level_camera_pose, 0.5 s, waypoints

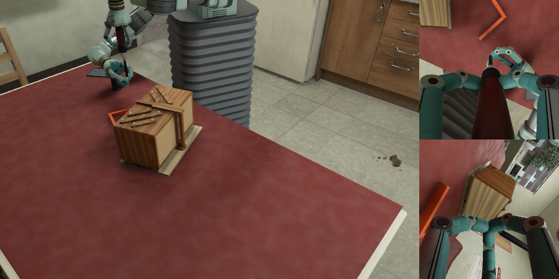R -364 709 1344, 71 20 -68, 14 -98 -14, 0, tips 0 -9 131, 7 3 132, -7 3 132. L -360 549 1347, 0 100 -2, -96 -1 -29, 25, tips 0 22 132, 18 -9 132, -17 -9 132. Base. Camera 835, 0 61 79, 100 1 0
R409677586571520432514402486000t500500500i500500500m500500500 L410637587500600498404499471025t500500500i500500500m500500500 B500500500

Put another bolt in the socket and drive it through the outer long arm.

Rt500501499i497499498m504498498 L410637587500600498404499471010t500485490i480512483m516509488
